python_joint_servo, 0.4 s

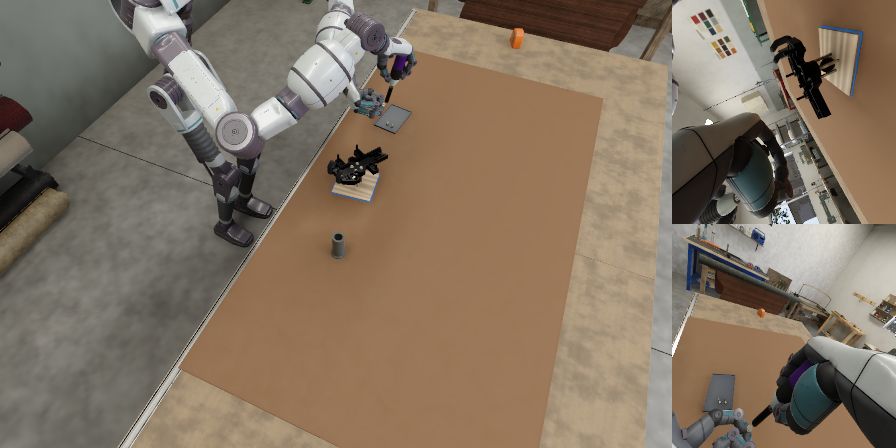R joints 80 26 -52 101 64 -75 9, 729 65 1108, 1 11 -99, 61 79 10, 25, tips 21 37 152, 33 82 154, 9 83 153. L joints 69 46 -83 120 -29 -52 9, 711 61 978, 95 26 -18, -27 96 -4, 0, tips 25 -49 132, 28 -68 134, 9 -55 79. Torso joints 510. Base. Camera 1094 -1167 2033, -25 54 -80, 91 42 0
right.servo_j([1.402, 0.452, -0.902, 1.759, 1.115, -1.302, 0.155])
right.gripper.move(0.025)
right.move_thumb(0.021, 0.037, 0.152)
right.move_index(0.033, 0.082, 0.154)
right.move_middle(0.009, 0.083, 0.153)
left.servo_j([1.206, 0.799, -1.446, 2.101, -0.511, -0.913, 0.150])
left.gripper.move(0.000)
left.move_thumb(0.025, -0.049, 0.132)
left.move_index(0.028, -0.068, 0.134)
left.move_middle(0.009, -0.055, 0.079)
torso.move(0.510)
base.move(0.000, 0.000, 0.000)

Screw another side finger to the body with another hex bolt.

right.servo_j([1.383, 0.483, -0.906, 1.819, 1.089, -1.269, 0.164])
right.gripper.move(0.010)
right.move_thumb(0.022, 0.059, 0.145)
right.move_index(0.031, 0.072, 0.152)
right.move_middle(0.008, 0.070, 0.148)
left.servo_j([1.206, 0.799, -1.446, 2.103, -0.511, -0.915, 0.148])
left.move_thumb(0.026, -0.056, 0.129)
left.move_index(0.030, -0.060, 0.129)
left.move_middle(0.009, -0.056, 0.079)
